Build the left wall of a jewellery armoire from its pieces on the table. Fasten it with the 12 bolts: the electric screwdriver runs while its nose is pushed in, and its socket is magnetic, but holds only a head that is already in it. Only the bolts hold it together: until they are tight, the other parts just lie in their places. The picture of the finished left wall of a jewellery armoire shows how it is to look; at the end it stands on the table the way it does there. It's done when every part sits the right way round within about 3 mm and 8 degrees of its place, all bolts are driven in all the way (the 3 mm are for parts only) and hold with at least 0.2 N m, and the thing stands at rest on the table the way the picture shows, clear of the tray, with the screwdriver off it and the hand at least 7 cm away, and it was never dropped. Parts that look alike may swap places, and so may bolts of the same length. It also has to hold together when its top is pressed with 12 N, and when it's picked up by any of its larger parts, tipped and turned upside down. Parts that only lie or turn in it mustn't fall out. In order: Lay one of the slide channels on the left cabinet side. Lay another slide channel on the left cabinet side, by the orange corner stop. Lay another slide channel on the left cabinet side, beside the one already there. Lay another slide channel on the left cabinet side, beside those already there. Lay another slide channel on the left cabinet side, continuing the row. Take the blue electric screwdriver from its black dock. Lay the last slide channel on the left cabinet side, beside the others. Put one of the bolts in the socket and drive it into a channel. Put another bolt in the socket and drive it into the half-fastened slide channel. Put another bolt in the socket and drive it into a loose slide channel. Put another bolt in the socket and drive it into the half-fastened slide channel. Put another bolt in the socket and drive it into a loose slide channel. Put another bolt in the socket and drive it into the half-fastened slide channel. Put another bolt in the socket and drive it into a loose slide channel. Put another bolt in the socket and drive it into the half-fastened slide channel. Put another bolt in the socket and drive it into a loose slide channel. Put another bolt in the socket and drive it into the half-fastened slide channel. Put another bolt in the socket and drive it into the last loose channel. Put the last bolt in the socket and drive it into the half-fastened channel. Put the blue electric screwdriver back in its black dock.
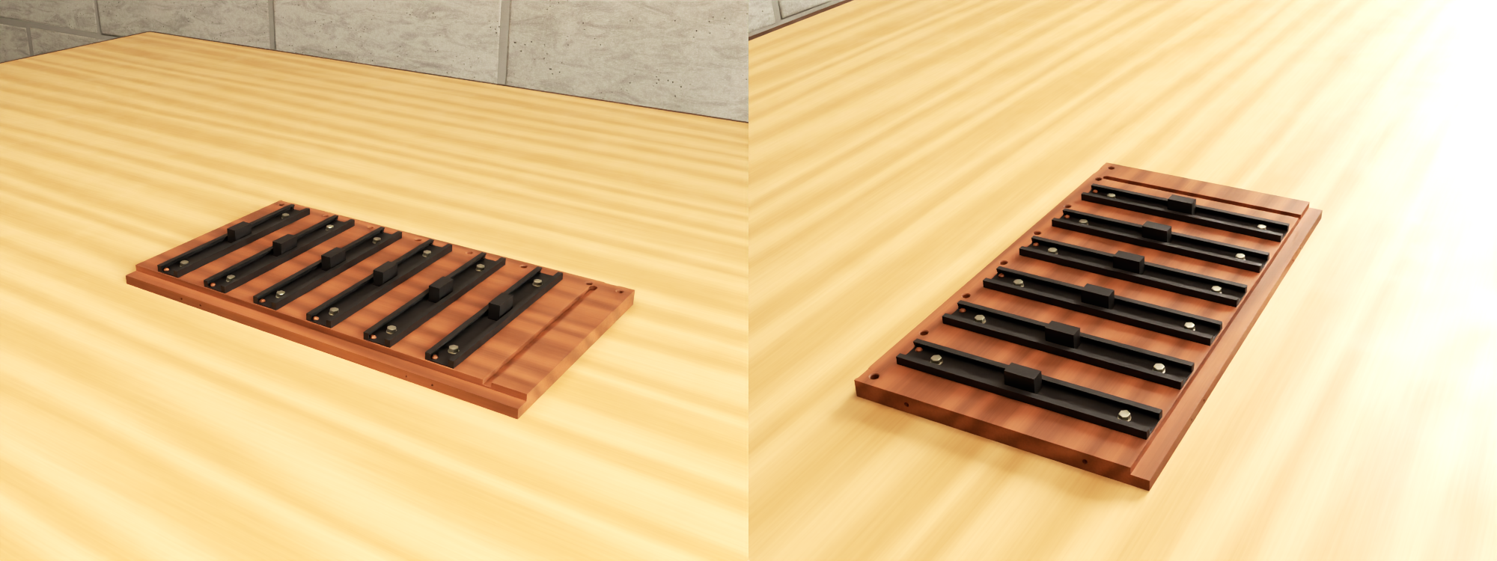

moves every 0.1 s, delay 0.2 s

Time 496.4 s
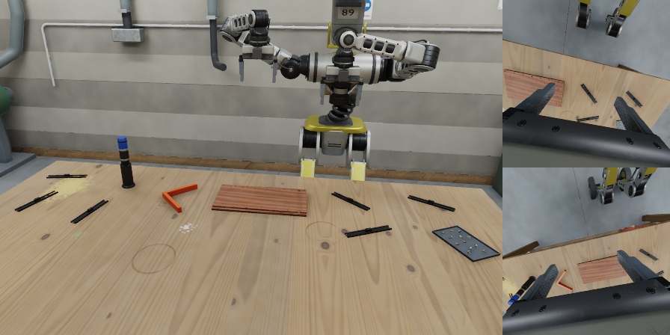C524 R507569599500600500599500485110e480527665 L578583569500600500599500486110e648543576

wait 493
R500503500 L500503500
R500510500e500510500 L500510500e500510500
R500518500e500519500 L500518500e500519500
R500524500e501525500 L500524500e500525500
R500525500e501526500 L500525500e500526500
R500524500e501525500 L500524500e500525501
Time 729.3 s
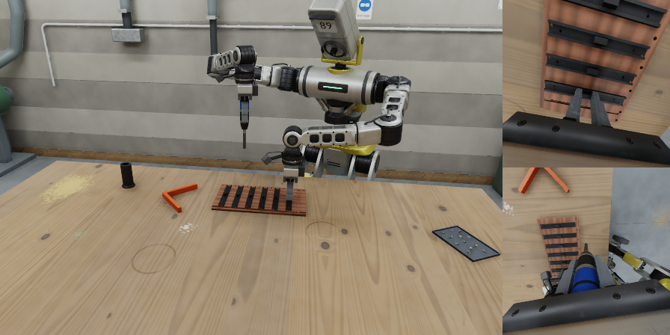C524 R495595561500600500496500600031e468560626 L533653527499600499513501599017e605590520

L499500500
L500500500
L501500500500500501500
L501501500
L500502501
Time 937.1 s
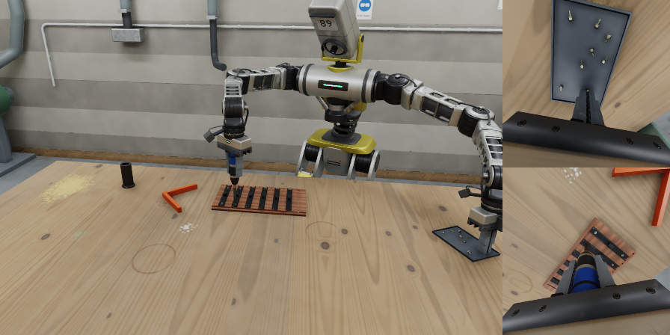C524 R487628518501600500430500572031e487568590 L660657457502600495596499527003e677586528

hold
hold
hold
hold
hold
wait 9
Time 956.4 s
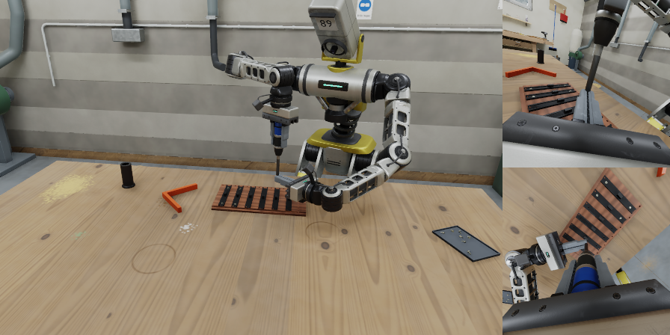C524 R523607529500600500430500572031e488554592 L522635529430502572572500570002e618617530

R499499500
hold
L502500498
R500498500 L505500495
R497498502 L511500490501500497500
R494500505 L519501486502500494500
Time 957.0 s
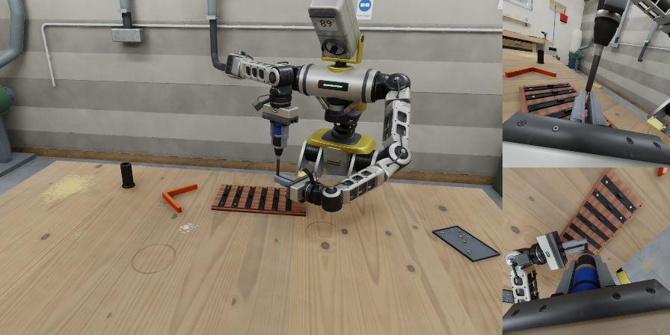C524 R523607529501600500430501572031e488554592 L522635529430502572572500570006e618617530

R486506511 L530503483504499487500
R478514518 L540505483506499479500
R471520523 L547506483508499472500
R467523526501500500500 L551507483509499467500
R470523525 L553507484510497466500
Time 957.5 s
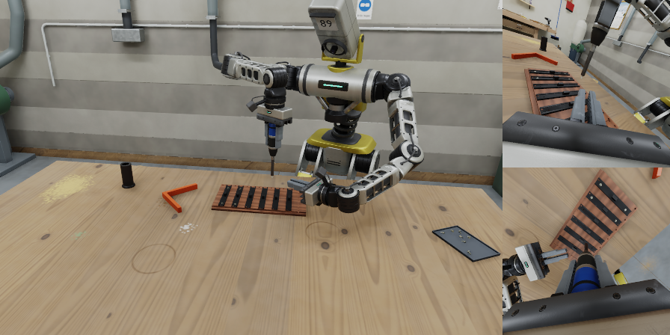C524 R517609533500600499430501572031e483555597 L535637522431511571569482570006e629615526

R475521521 L553507484510495466500
R484517514 L553508484509493466500
R491514507 L553507483507491466500
R496509503 L553507483506490466500
R499505501 L553507483506489466503
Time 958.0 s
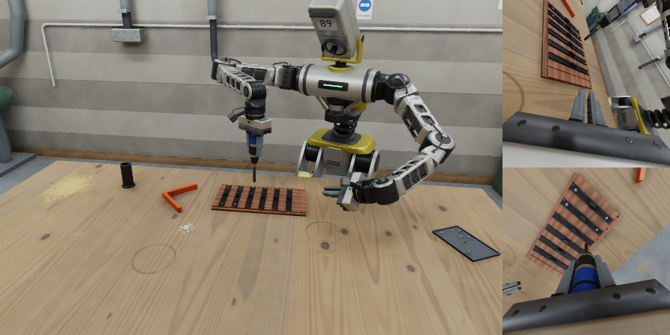C524 R503621544500600500430500572031e473561610 L563640513440539570537436567006e648604521

R500502500 L553507483505487467503
L554507483504485468500
L553507483503483469500
L552506482501482469500e521480504
L553505482500481470500
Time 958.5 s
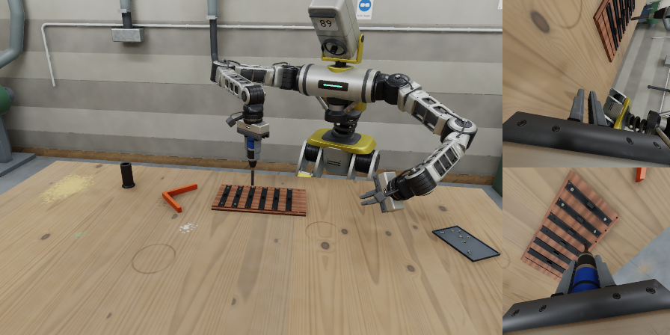C524 R502624545500600500430500572031e473563611 L591644504456564564477424561009e662593521

L554505482499480470503
L554506482498478471503
L554505482496477473495
L554505481495476474500
R500499500 L554505481493476475500
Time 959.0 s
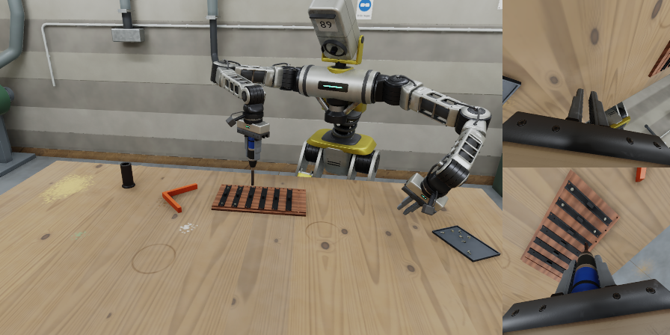C524 R502624545500600500430500572031e473563611 L620647495476582551422452540012e673584525

L549507483493478477500
L541508486494482481500
L528508491497488487500
L515507495498493493500
L506504498499497497500
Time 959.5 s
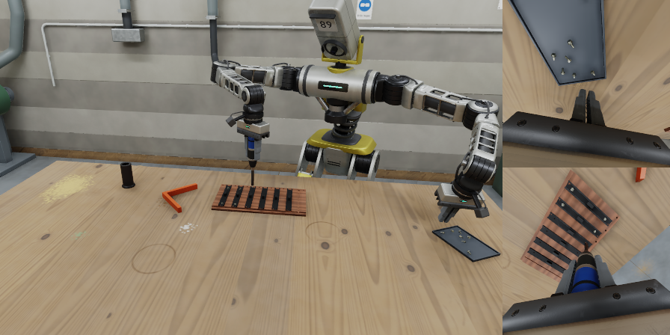C524 R502624545500600500430500572031e473563611 L647650486496593536400494505004e680581529

hold
hold
L499500500
hold
hold
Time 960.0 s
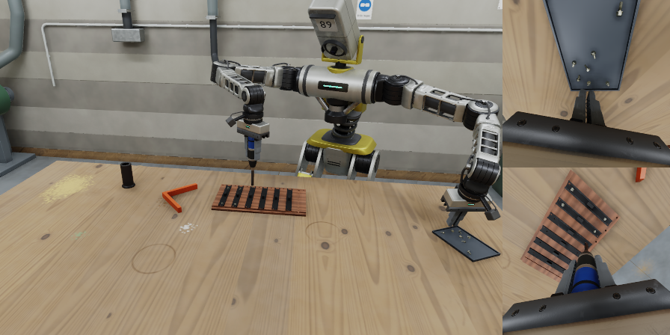C524 R502624545500600500430500572031e473563611 L651652485500594534400500499004e680581529

hold
hold
hold
hold
hold
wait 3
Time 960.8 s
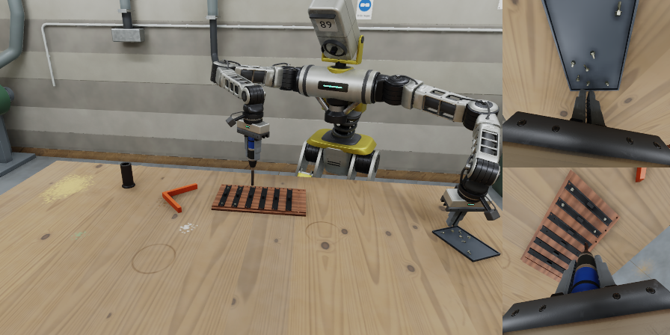C524 R502624545500600500430500572031e473563611 L651652485500594534400500499004e680581529

hold
hold
hold
hold
hold
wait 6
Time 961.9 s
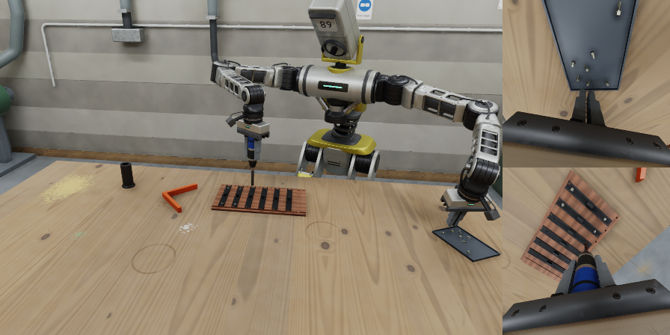C524 R502624545500600500430500572031e473563611 L651652485500594534400500499004e680581529

hold
hold
hold
hold
hold
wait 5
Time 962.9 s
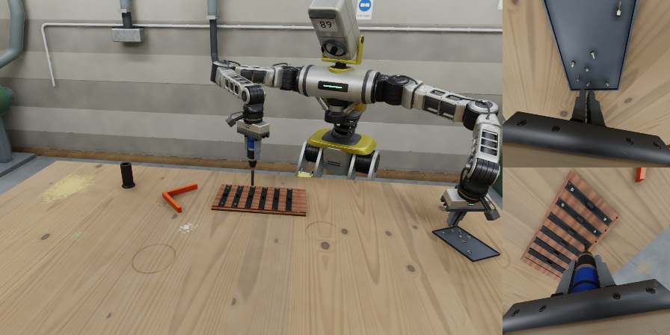C524 R502624545500600500430500572031e473563611 L651652485500594534400500499004e680581529

hold
hold
hold
hold
hold
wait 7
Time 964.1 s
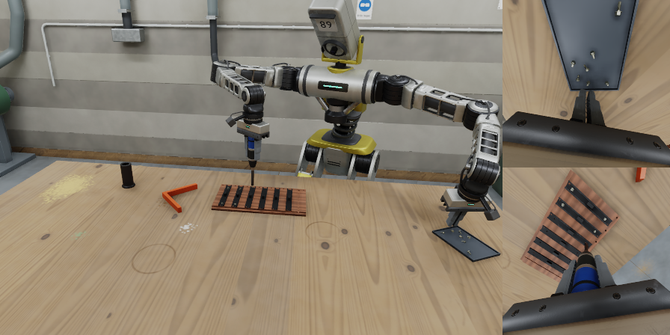C524 R502624545500600500430500572031e473563611 L651652485500594534400500499004e680581529

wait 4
L500501500
R500501499 L500502500
R500502499 L500504500500501500500
R500503500 L500506500
R500503500 L500507500499501500500
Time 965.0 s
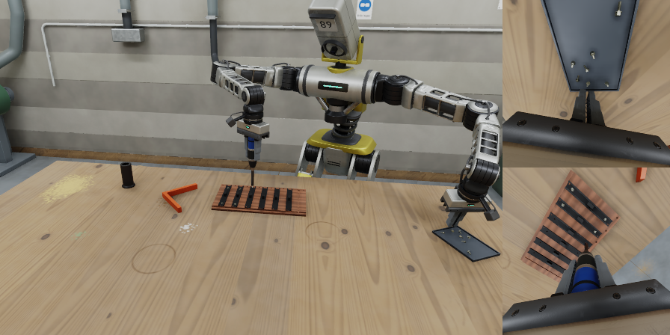C524 R502625545500600500430500572031e473563610 L651653485500594534400500499004e680581529

R500503500e500498500 L500506499497500500500
R500502500 L500504497494500500500
R500501499 L500503495492500500500
R500501499 L500502494490500500500
R501500500 L500501494489500500500
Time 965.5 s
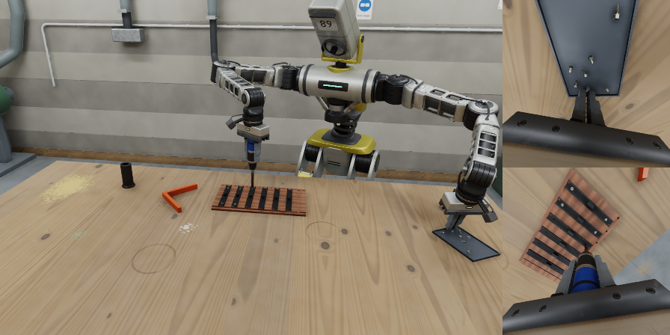C524 R502626545500600500430500572031e473563610 L650656484500596529400500500004e680581530

L500501494489500500500
R500500502 L501501494490500501500
R498500502 L500501495492500501500
R498499500 L500501497494500500500
R499499498 L500502498496500500500
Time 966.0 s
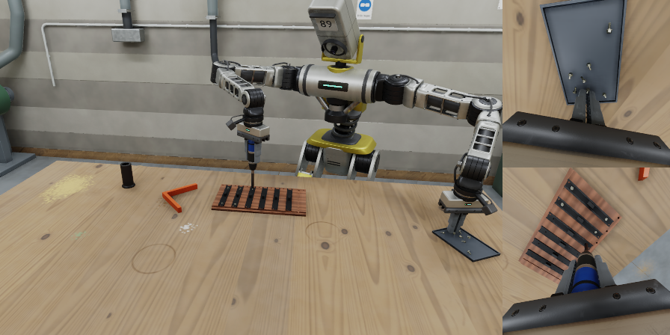C524 R502627545500600500430500572031e473564610 L651656481500599510400500500004e685580534

R501499498 L501502499498500500500
R502500499
R502500501
R501499502 L500501500500500500497
R498499502
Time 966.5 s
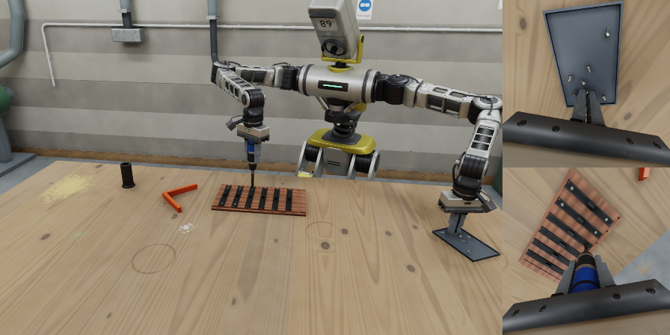C524 R502627545500600501430500572031e473564610 L651657480500600505400500500004e687579535

R497499500
R499499498
R500500498
R501501499
R500501501
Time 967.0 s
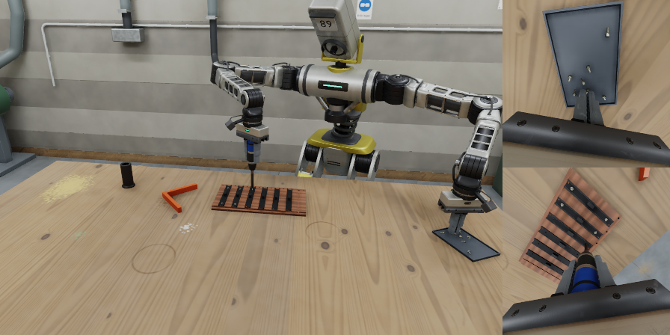C524 R502627545501600500430500572031e473564610 L651657480500600505400500500002e687579535

hold
hold
R500499500
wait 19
L499498500
R500500500 L498494501
L491489503501505502500
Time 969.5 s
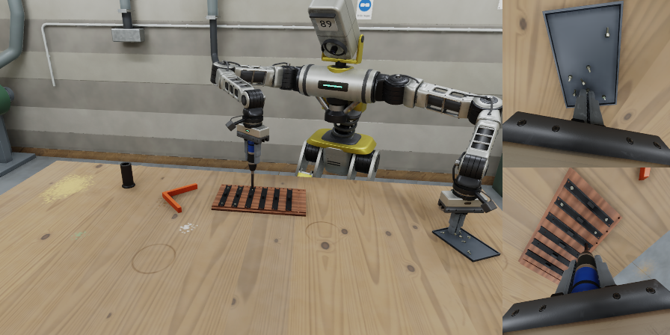C524 R502627545501600500430500572031e473564610 L651657480500600505400500500002e687579535

R500501500 L482486507503510505500
R500502500 L469487512505517509500
R500503500 L457490516506524513500
R500505500 L450492519507528515500
R500506501 L448493520507529516500e484503487
